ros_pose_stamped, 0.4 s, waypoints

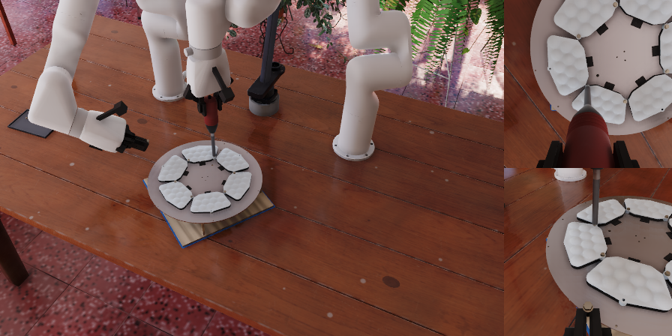R 433 -175 119, -44 75 -49, 86 50 0, 2. L 341 6 251, 0 -1 -100, 85 -52 0, 36. Camera 1195 552 1015, -64 -32 -70, -44 90 0
right_pose: {position: {x: 0.4335, y: -0.1749, z: 0.1187}, orientation: {x: -0.429, y: -0.748, z: -0.253, w: 0.438}}
right_gripper: {position: 0.0019}
left_pose: {position: {x: 0.3409, y: 0.0056, z: 0.2514}, orientation: {x: 0.872, y: 0.490, z: 0.000, w: 0.003}}
left_gripper: {position: 0.0365}

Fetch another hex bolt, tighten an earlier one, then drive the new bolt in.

right_pose: {position: {x: 0.4335, y: -0.1748, z: 0.1188}, orientation: {x: -0.429, y: -0.748, z: -0.253, w: 0.438}}
right_gripper: {position: 0.0000}
left_pose: {position: {x: 0.3410, y: 0.0056, z: 0.2505}, orientation: {x: 0.872, y: 0.490, z: 0.000, w: 0.003}}
left_gripper: {position: 0.0000}
